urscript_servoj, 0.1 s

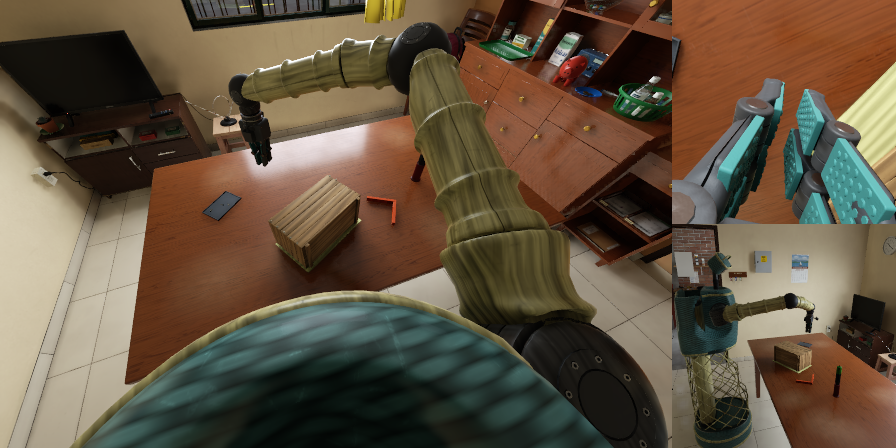R joints 105 14 62 75 -68 -72 89, 865 35 258, -2 2 -100, -59 -81 0, 13. Torso joints 729. Base. Head -17 54. Camera 121 -21 807, 56 -17 -81, -28 -96 0
servoj([1.8251, 0.2496, 1.0887, 1.3057, -1.1791, -1.2499, 1.5598])
rq_move(225)
set_torso([0.729])
set_base([0.000, 0.000, 0.0000])
set_head([-0.2880, 0.9425])

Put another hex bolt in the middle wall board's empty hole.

servoj([1.8261, 0.1454, 1.0723, 1.2584, -1.2519, -1.2296, 1.5779])
set_torso([0.732])
set_base([0.000, 0.000, 0.0002])
